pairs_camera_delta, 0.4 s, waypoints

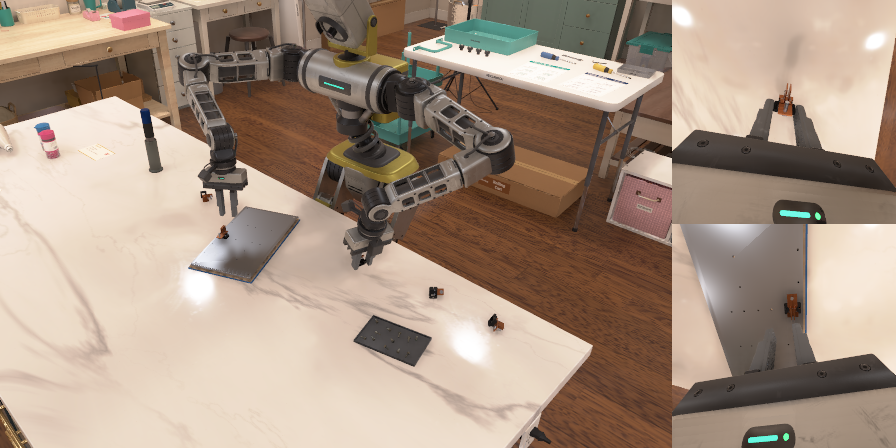R -296 -35 1590, 1 90 43, -98 -7 18, 24. L 66 96 1460, -13 67 73, 88 -26 40, 29. Base. Camera 1683, 0 -84 -54

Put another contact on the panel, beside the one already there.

R: position x=+57 y=-59 z=-4 rotation rx=-22.4 ry=-21.1 rz=-14.7 | L: position x=-76 y=-49 z=+27 rotation rx=+8.3 ry=-1.4 rz=+3.8 grip=-6 | base forward=+0 left=+0 turn_left=+0.0
